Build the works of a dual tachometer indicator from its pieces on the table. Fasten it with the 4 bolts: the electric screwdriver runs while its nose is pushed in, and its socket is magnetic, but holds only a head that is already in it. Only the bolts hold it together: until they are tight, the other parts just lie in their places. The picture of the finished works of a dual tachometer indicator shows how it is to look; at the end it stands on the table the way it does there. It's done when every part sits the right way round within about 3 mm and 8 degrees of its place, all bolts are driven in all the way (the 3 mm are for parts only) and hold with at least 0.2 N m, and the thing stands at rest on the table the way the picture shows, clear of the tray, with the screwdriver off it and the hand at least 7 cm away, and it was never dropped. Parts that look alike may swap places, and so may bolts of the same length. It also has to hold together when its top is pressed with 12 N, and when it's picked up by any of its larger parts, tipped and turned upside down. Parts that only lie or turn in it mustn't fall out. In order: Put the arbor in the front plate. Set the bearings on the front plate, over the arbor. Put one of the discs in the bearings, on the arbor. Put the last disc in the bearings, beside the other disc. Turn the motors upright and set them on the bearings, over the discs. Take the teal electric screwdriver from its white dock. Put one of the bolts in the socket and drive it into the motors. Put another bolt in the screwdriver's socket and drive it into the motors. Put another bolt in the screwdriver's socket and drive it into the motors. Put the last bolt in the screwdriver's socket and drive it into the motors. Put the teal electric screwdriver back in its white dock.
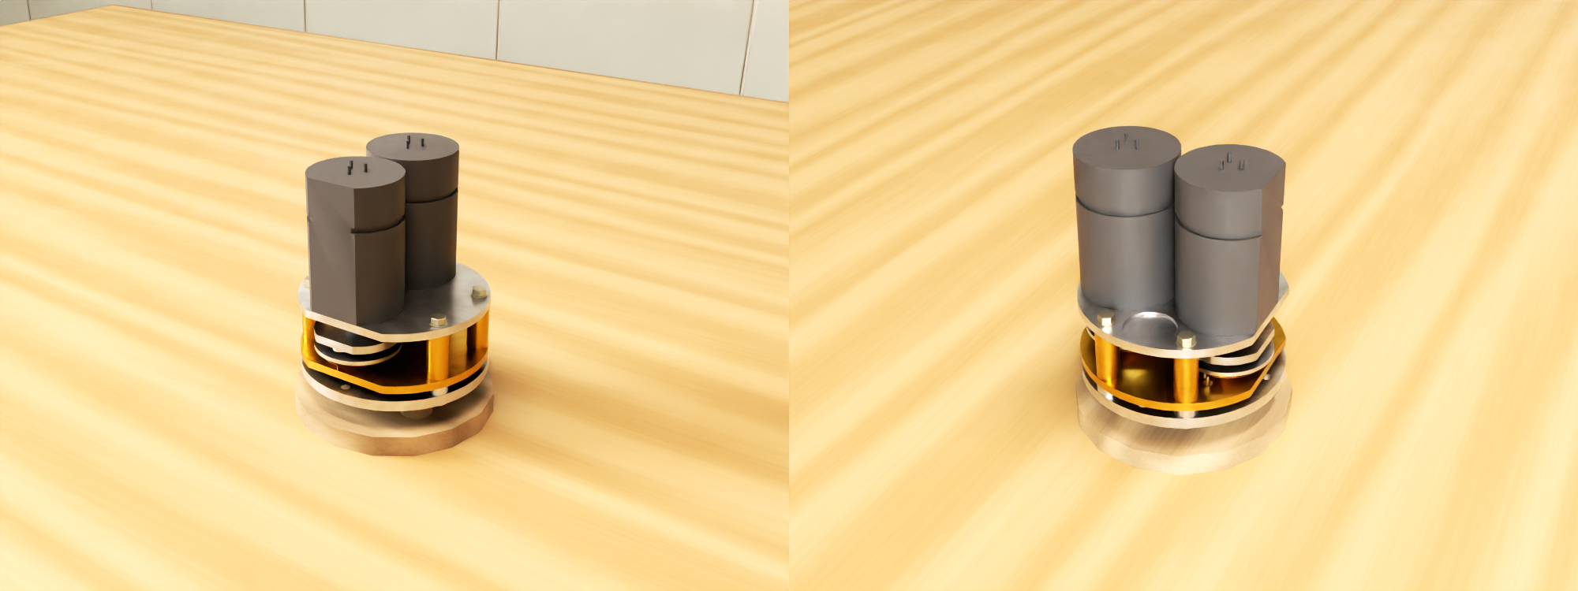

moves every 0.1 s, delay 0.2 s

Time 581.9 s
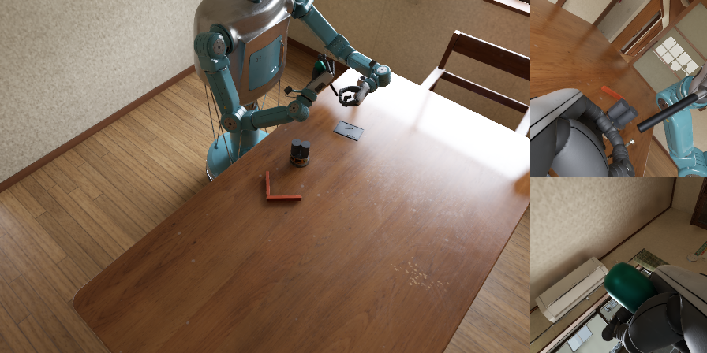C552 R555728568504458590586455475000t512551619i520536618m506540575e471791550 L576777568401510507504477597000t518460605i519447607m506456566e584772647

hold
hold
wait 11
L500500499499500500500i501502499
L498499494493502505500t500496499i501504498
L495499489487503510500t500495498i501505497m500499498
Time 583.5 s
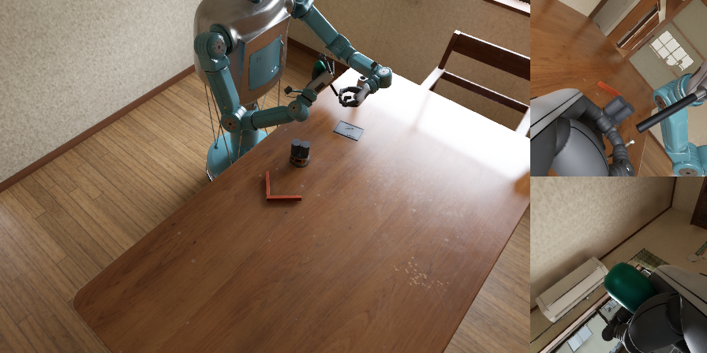C552 R555728568504458591586455475000t512551619i520536618m506540575e471791550 L576777568401509508506477597000t518460605i519447607m506456566e584772647

L494498490489503509500
L496497495i501506496m500499498
L498497499m500500498
L499498500500500500500
hold
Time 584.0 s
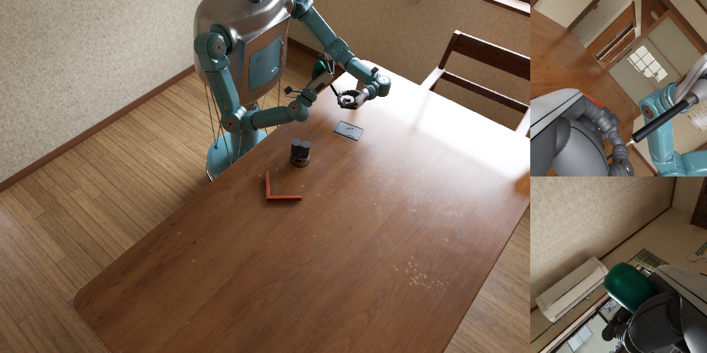C552 R555728568504458591586455475000t512551619i520536618m506540575e471791550 L574776564401500511511490599000t518460606i519447607m506455564e582772640

L499500500
L498500499
hold
L498501499
L498501499
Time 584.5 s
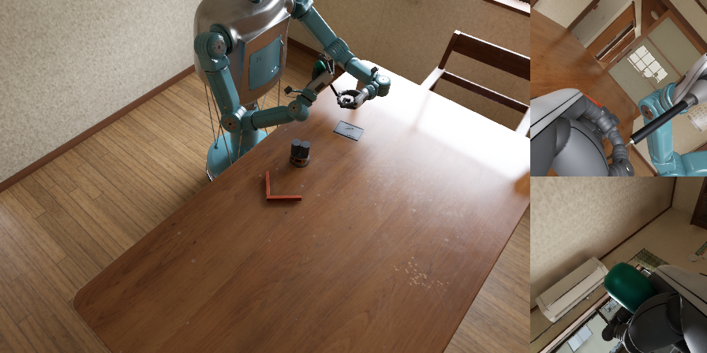C552 R555728568504458591586455475000t512551619i520536618m506540575e471791550 L573776564401500511511490599000t518460606i519447607m506455563e581772640

L499500499501500497500
L501499500504500493500
L502498501505500490500
L502497502506499489500
L502497501506499489500
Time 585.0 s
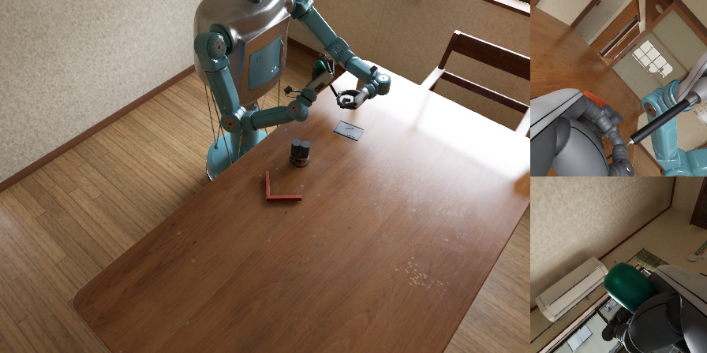C552 R555728568504458591586455475000t512551619i520536618m506540575e471791550 L573776564401508511510485598000t518460606i519447607m506455563e583771641

L502497501505499489500
L501497501501494491500
L501498502496488494500
R500500501 L500499502492485496500
L500499502491484496500t501495498
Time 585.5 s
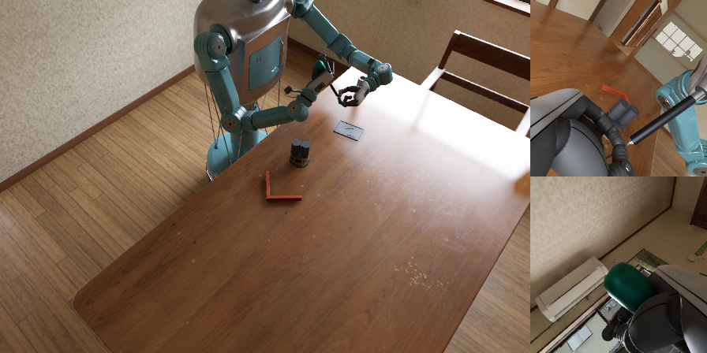C552 R555728568504458591586455475000t512551619i520536618m506540575e471791550 L574775564403524503498480598000t517460606i519447607m506455563e585772648

L500500502491483496500
R500499501500500500500 L499500502491483496500
L499500501491483496500e486515529
L500500501491483496500
L499500501491483496500
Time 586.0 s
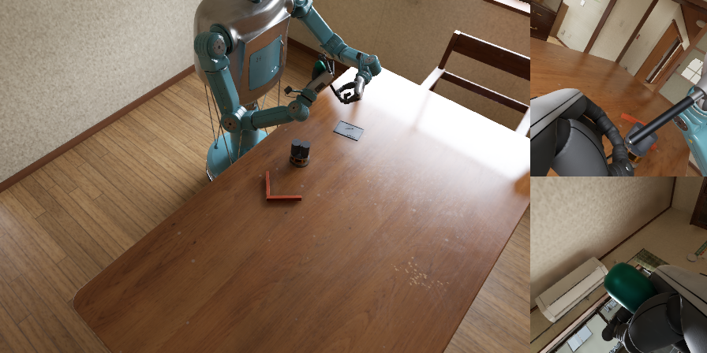C552 R555728569504458590586455475000t512551619i520536618m506540575e471791550 L574775564408529473471495596000t518459606i519447607m506455563e580779660

L499500502491484496500
L498500502491484496500
L498500501491483496500
L498500501491483496500
L498499501491484496500
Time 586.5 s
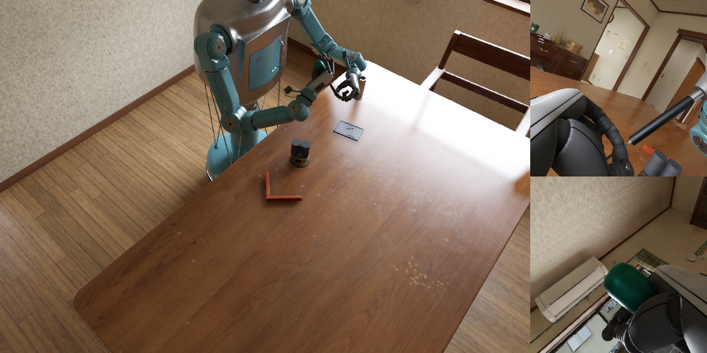C552 R555728569504458590586455475000t512551619i520536618m506540575e471791550 L575775563425529440442515580000t518459606i519447607m506455563e568788674

L498500501491484496500
R500500500 L498500500491483496500
L499500501491483496500
L499500501491484496500
L499500501494489497500
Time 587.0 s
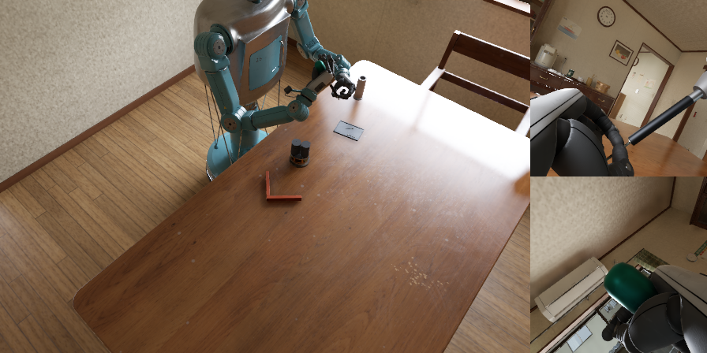C552 R555728568504458591586455475000t512551619i520536618m506540575e471791550 L575775563449522417423531556000t518459606i519447607m506455563e552794679

L499501500497495499500
hold
hold
L500500500
hold
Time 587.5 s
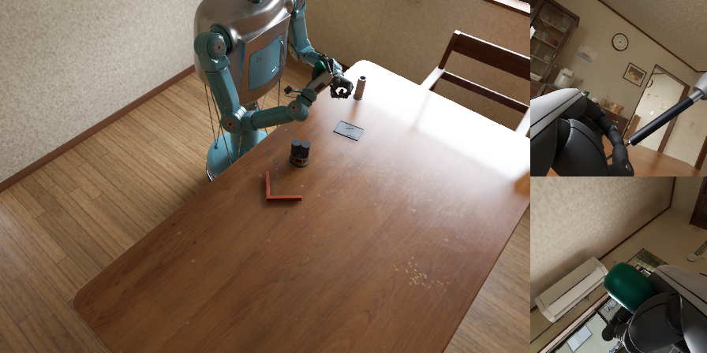C552 R555728568504458590586455475000t512551619i520536618m506540575e471791550 L575775563458518411419536546000t518459606i519447607m506455563e545795679

Lt501495498
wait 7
L500501500
hold
hold
hold
hold
hold
hold
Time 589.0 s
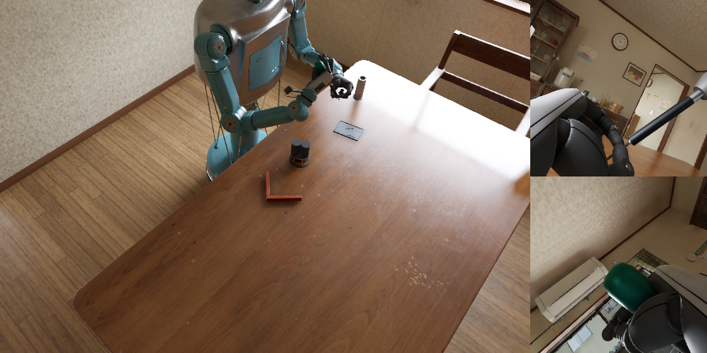C552 R555728568504457590586455475000t512551619i520536618m506540575e471791550 L575775563458518411419536546000t518459606i519447607m506455563e545795679

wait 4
L499499500
L499498500
hold
Lt501497499i501503498
Lt500499500i500501500
Lt500501500i500499500
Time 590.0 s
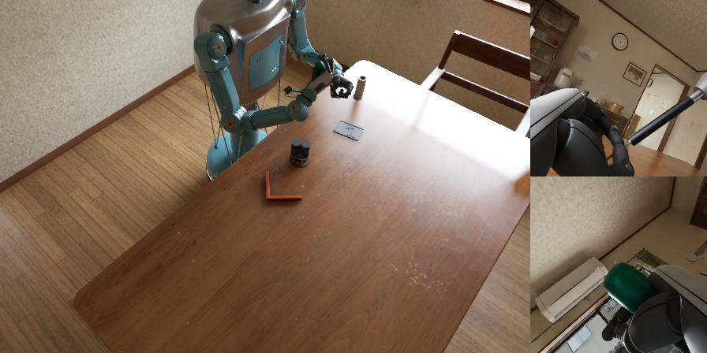C552 R555728568504458590586455475000t512551619i520536618m506540575e471791550 L575775563458518411419536546000t518460606i519447607m506455563e545795679

Lt500502500i499498500
Lt500503500i500497500
L500501500t500504500i500497500
Lt500505500i499495500m500501504
Lm500502507
Li499496500m500501509
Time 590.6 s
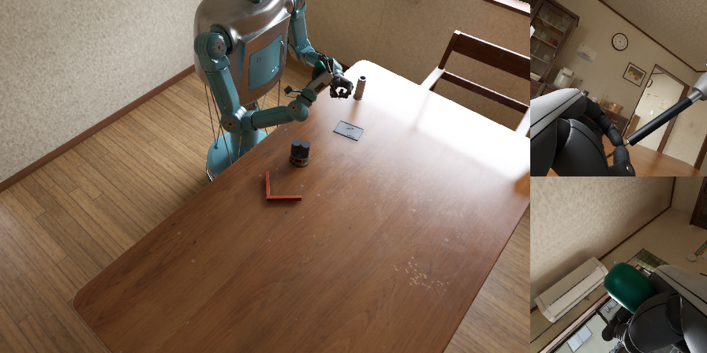C552 R555728568504457590586455475000t512551619i520536618m506540575e471791550 L575775563458518411419536546000t518463606i519444607m506455563e545795679

hold
Lt500501500m500499504
Lm500500502
Lm500500502
hold
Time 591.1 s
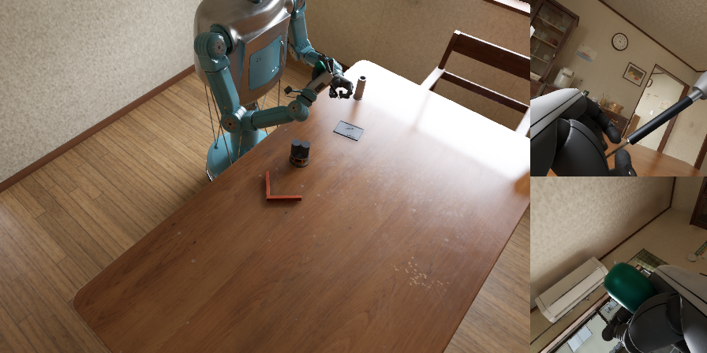C552 R555728568504457590586455475000t512551619i520536618m506540575e471791550 L575775563458518411419536546003t518466606i518439607m506457572e545795679

hold
hold
hold
hold
hold
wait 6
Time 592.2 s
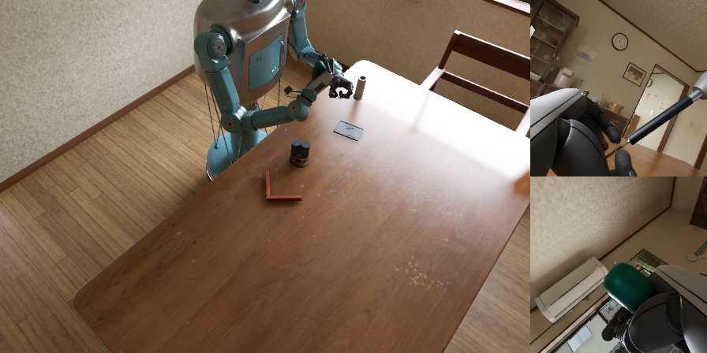C552 R555728568504457590586455475000t512551619i520536618m506540575e471791550 L575775563458518411419536546004t518467606i518439607m507457574e545795679

hold
L500499501
L501499503
L502499505
L504499507501501499500
R499499499499500501500 L504499506503502498500t500499500
R497498497498500502500 L503500502506505497500t500497499i500502499m500500499
R495497492497500505500 L500502494510508495500t501495498i501505498m500500497
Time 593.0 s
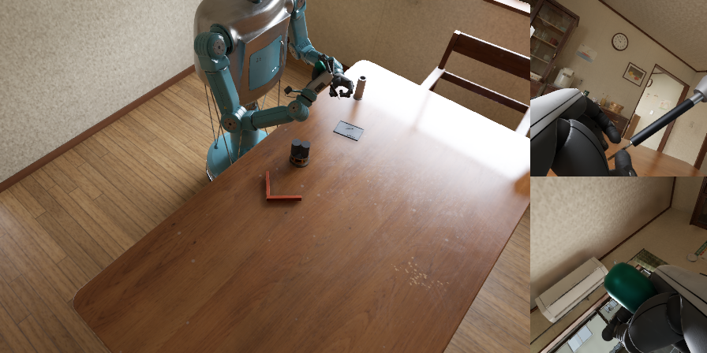C552 R555728568504457590586455475000t512551619i520536618m506540575e471791550 L576775565457520412420536547004t518467606i518439607m507457574e547794681

R493495487495501509500e484491471 L496504484514511493500t500494498i501506498
R491494482494501512500 L493505478517513491500m500500497
R487493479493500515500 L491506475518515489500t500497499m500500497
R485496476492500516500 L491507474518515488500t499504502i499496502m500500502
R481501472492500516500 L491507474517515486500t500505502m500500502
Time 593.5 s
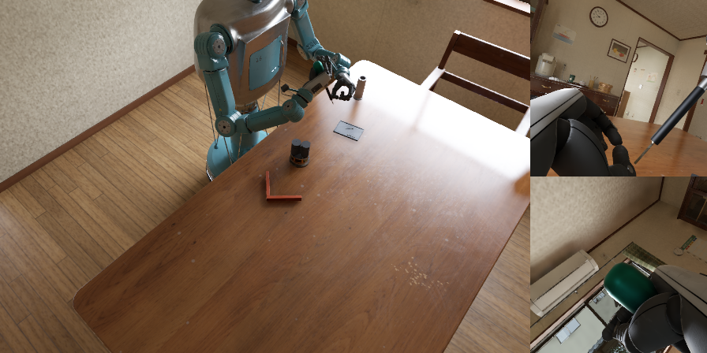C552 R552726562510465593591467477000t512551619i520536618m506540575e462786535 L574777559447543427434532568000t518460604i519445605m507457570e562791672

R479507470492500515500 L491506473516515485500
R478514471493500513500e465478476 L490506473515515483500i500499501m500500502
R480519475494500511500 L489506473514515482500
R484524482495500508500 L488506473513515482500m500500502
R490527489497500505500 L488506472512515482500
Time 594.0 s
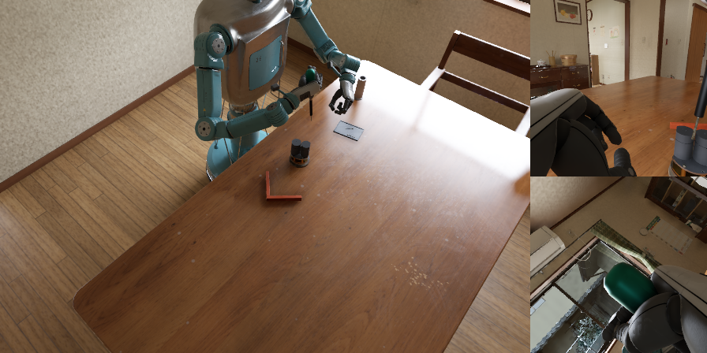C552 R542730548518481596597489480000t512551619i520536618m506540575e445775521 L569782546447575460463522590001t518465606i518441608m507457572e577780651

R495529495 L487507472511515482500
R499528498499500501500 L486508473509514481500
R500525499 L486508473507514479500
R501519500 L486509474506515479500
R500513500 L487511476505514480500
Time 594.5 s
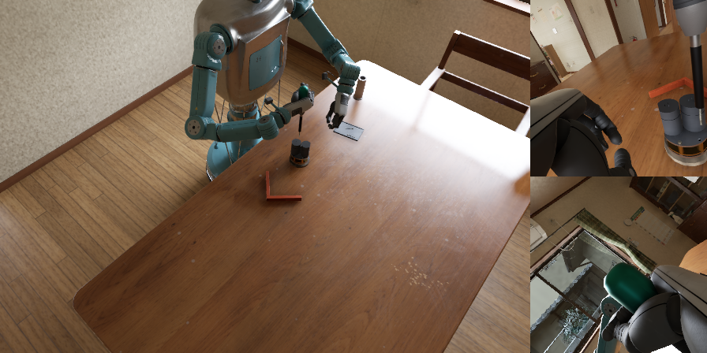C552 R539745544519484597598495480000t512551619i520536618m506540575e441778524 L564787533469594489494510599001t518465606i518441608m507457574e579767629

R500508500 L489514480503512483500
L491517485502510487500
L493518490502507491500e494493488
L496515494501503495500
L499510497500501498500e501497499
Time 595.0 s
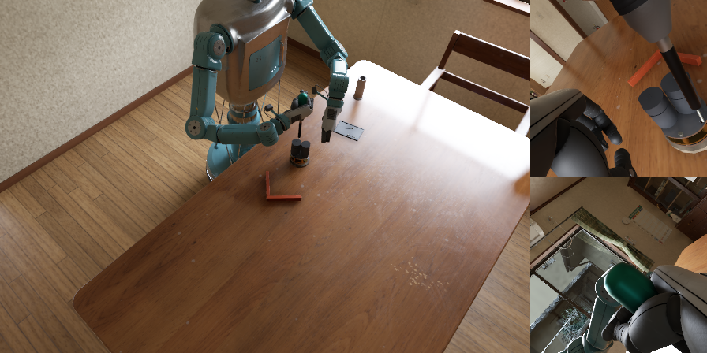C552 R539750544519484597598495480000t512551619i520536618m506540575e441779526 L559794524496600500517501599001t518465606i518441608m507457574e575761617

hold
hold
hold
hold
hold
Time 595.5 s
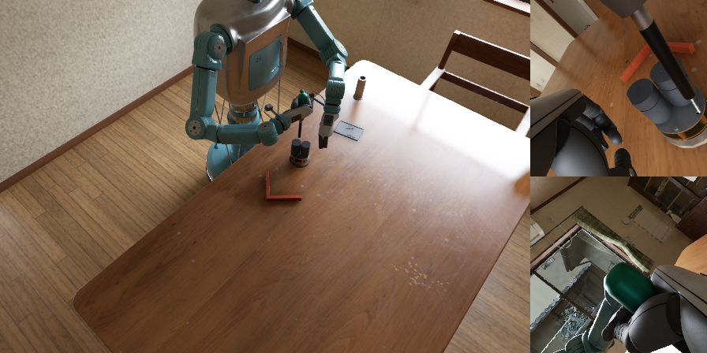C552 R539750544519485597598495480000t512551619i520536618m506540575e441779526 L559798522500600501520499598001t518465606i518441608m507457574e574759616

hold
hold
hold
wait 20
R500500500
R500501499
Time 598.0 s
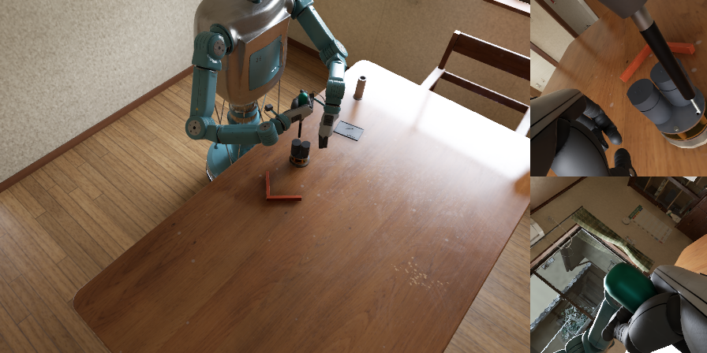C552 R539750544519485597598495480000t512551619i520536618m506540575e441779526 L559798522500600501520499598001t518465606i518441608m507457574e574759616

R500502498
R499503497
R499503497
R500503498
R500502499
hold
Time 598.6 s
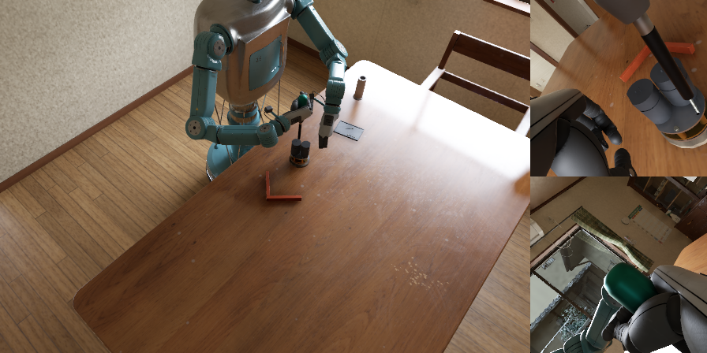C552 R539752543519485597598495480000t512551619i520536618m506540575e441779526 L559798522500600501520499598001t518465606i518441608m507457574e574759616

R500500501
R500501501
hold
R500501499
R500501499
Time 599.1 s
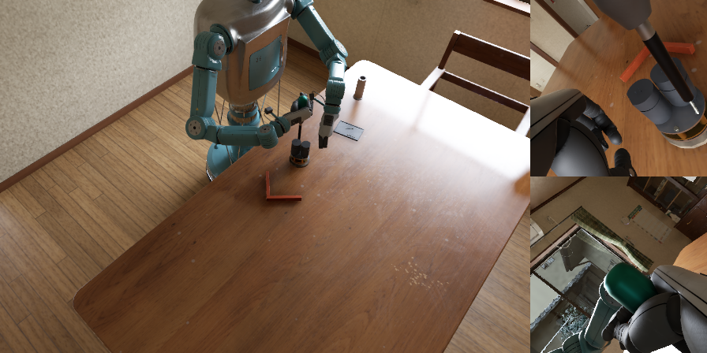C552 R539752543519485597598495480000t512551619i520536618m506540575e441780526 L559798522500600501520499598001t518465606i518441608m507457574e574759616

hold
R499501500
hold
R499501500
hold
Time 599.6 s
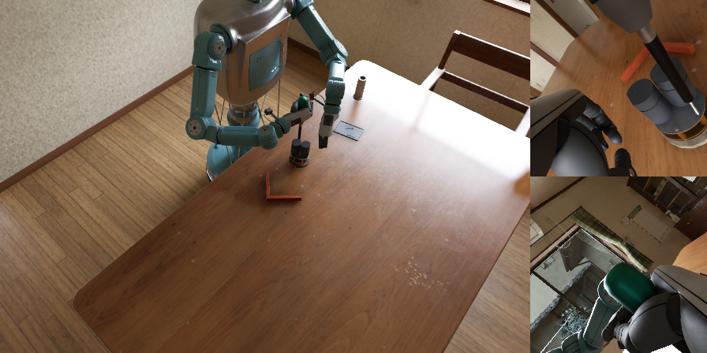C552 R539753542519485597598495480000t512551619i520536618m506540575e441780527 L559798522500600501520499598001t518465606i518441608m507457574e574759616

R500501500
R500501500
R500502501
R500503501
R500504501
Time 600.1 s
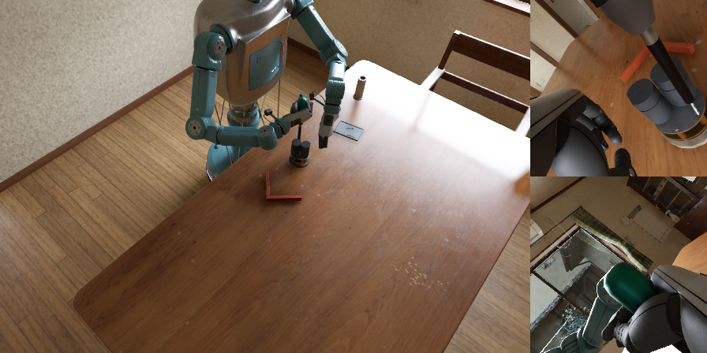C552 R538754542519485597598495480000t512551619i520536618m506540575e440780527 L559798522500600501520499598001t518465606i518441608m507457574e574759616

R500504500
R500504500
R500504500
R500504500
R500504500
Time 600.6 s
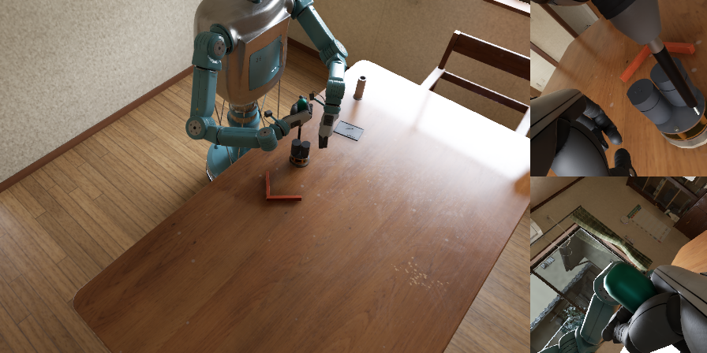C552 R538756542519485597598495480000t512551619i520536618m506540575e441781528 L559798522500600501520499598001t518465606i518441608m507457574e574759616

R500503501
R500503500
R500503500
hold
hold
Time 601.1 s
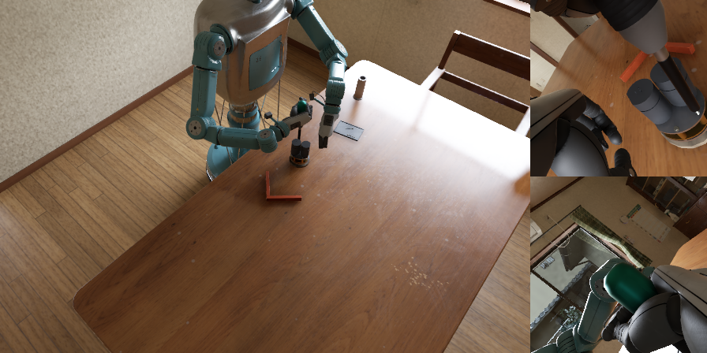C552 R538758542519485597598495480000t512551619i520536618m506540575e441781529 L559798522500600501520499598001t518465606i518441608m507457574e574759616

hold
hold
hold
hold
hold
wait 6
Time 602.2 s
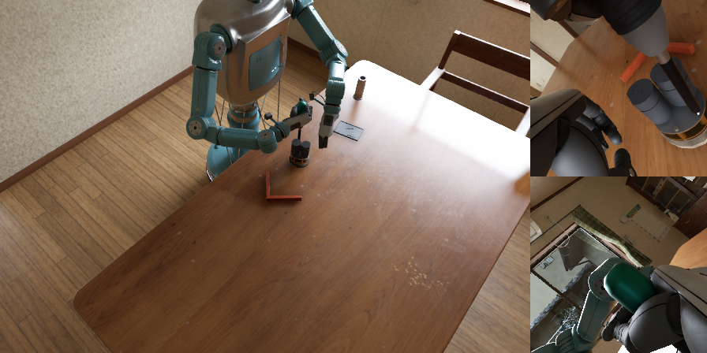C552 R538759542519485597598495480000t512551619i520536618m506540575e441782529 L559798522500600501520499598001t518465606i518441608m507457574e574759616

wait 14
R500501500
R500504500
R500505500
R500505500
R500505500
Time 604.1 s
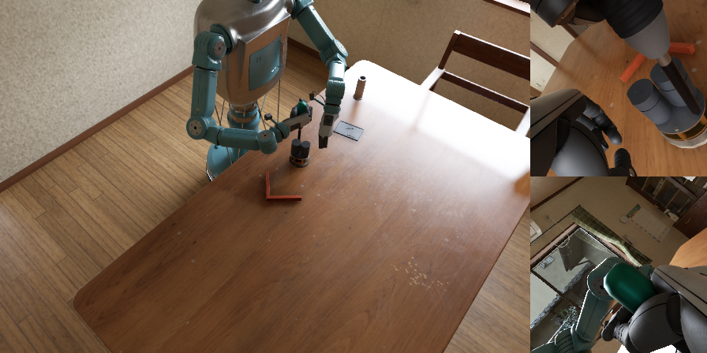C552 R538759542519485597598495480000t512551619i520536618m506540575e441782529 L559798522500600501520499598001t518465606i518441608m507457574e574759616

hold
R500504500
hold
hold
hold
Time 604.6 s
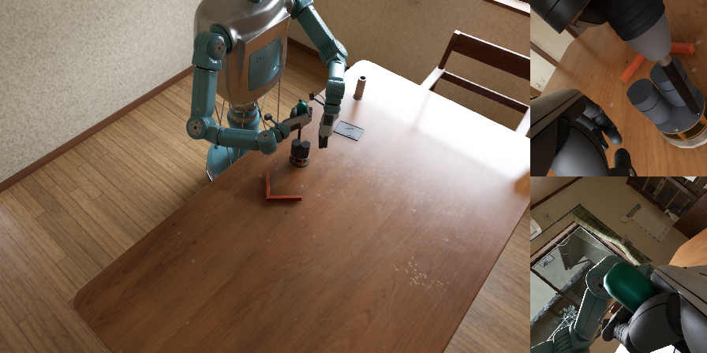C552 R538760543519486597598495480000t512551619i520536618m506540575e441782529 L559798522500600501520499598001t518465606i518441608m507457574e574759616

hold
hold
hold
hold
R500504499
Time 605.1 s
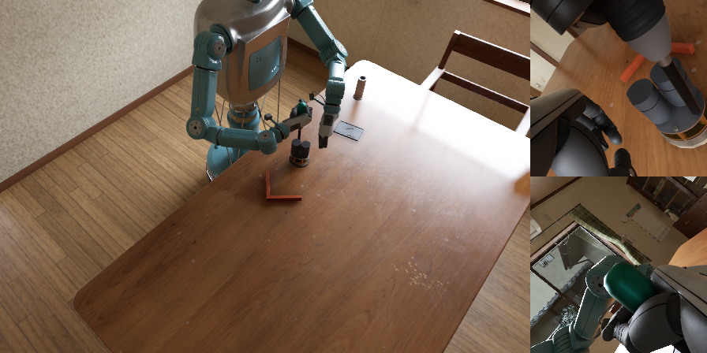C552 R538760543519486597598495480000t512551619i520536618m506540575e441782529 L559798522500600501520499598001t518465606i518441608m507457574e574759616

hold
hold
hold
hold
hold
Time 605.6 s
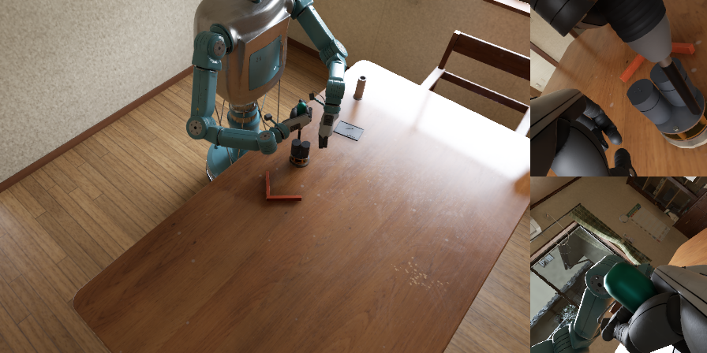C552 R538761542519486597598495480000t512551619i520536618m506540575e441782529 L559798522500600501520499598001t518465606i518441608m507457574e574759616

hold
hold
R501504500
hold
hold
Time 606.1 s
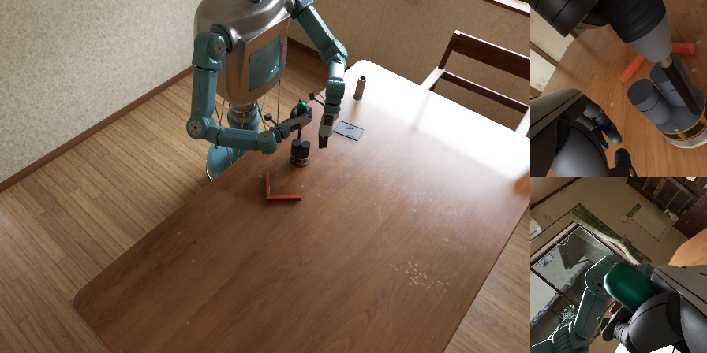C552 R538761542519486597598495480000t512551619i520536618m506540575e441782529 L559798522500600501520499598001t518465606i518441608m507457574e574759616

hold
hold
hold
hold
R500504500
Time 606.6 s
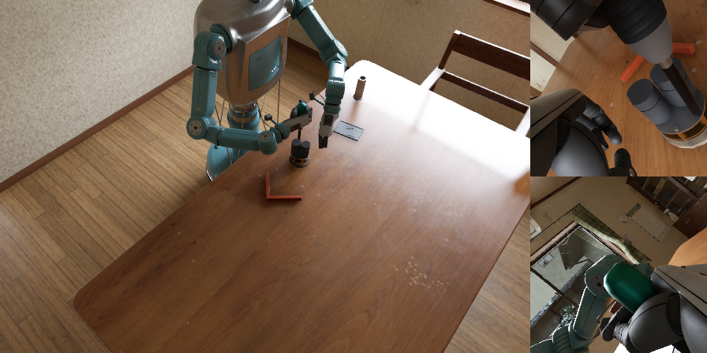C552 R539761543519486597598495480000t512551619i520536618m506540575e441782529 L559798522500600501520499598001t518465606i518441608m507457574e574759616

hold
hold
hold
hold
hold
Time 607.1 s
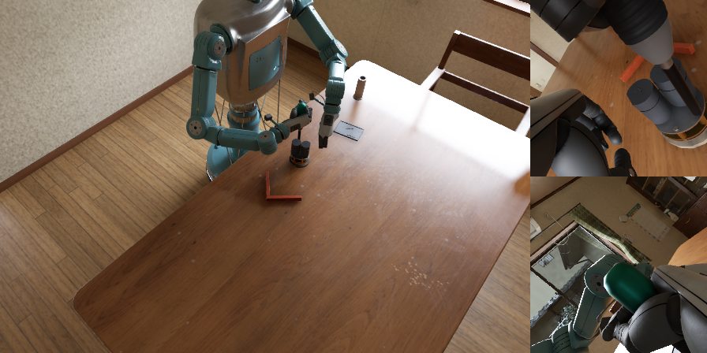C552 R538761543519486597598495480000t512551619i520536618m506540575e441782529 L559798522500600501520499598001t518465606i518441608m507457574e574759616

R500504499
hold
hold
hold
hold
